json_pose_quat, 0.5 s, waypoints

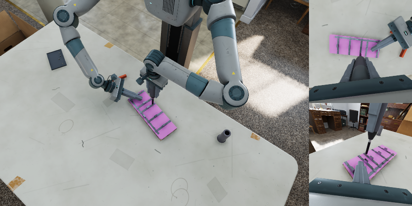R 462 111 32, -44 75 -49, 86 50 1, 0. L 443 191 149, -1 0 -100, 0 -100 0, 37. Base. Camera 890 502 1056, -39 -26 -88, -60 80 3
{"right": {"position": [0.462, 0.111, 0.032], "rotation": [0.436, -0.429, -0.749, -0.254], "gripper": 0.000}, "left": {"position": [0.443, 0.191, 0.149], "rotation": [0.000, 1.000, -0.002, -0.005], "gripper": 0.037}, "base": [0.000, 0.000, 0.000]}

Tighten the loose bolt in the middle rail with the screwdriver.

{"right": {"position": [0.462, 0.110, 0.027], "rotation": [0.433, -0.431, -0.751, -0.250]}, "left": {"position": [0.444, 0.191, 0.141], "gripper": 0.000}}
